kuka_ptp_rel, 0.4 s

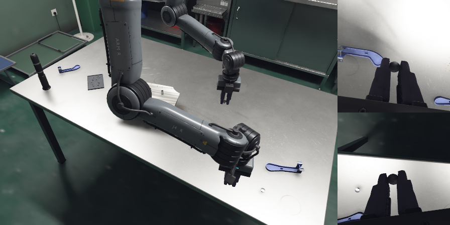R joints -1 16 1 81 -61 -72 -33, 381 -299 183, 0 0 -100, -100 -3 0, 16. L joints -11 9 -25 95 -19 -81 -36, 304 111 182, 0 0 -100, 99 16 0, 16. Torso joints 731. Base. Camera 315 -789 900, -22 70 -68, 95 30 1

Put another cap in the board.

R: PTP_REL {A1 0.08, A2 0.00, A3 0.00, A4 -0.05, A5 0.01, A6 0.00, A7 -0.02}
R: GRIP(0.0)
L: PTP_REL {A1 0.06, A2 -0.03, A3 0.02, A4 -0.04, A5 -0.01, A6 -0.01, A7 -0.02}
L: GRIP(0.0)
SET_base({forward -94.3, left 29.9, turn_left 13.48})
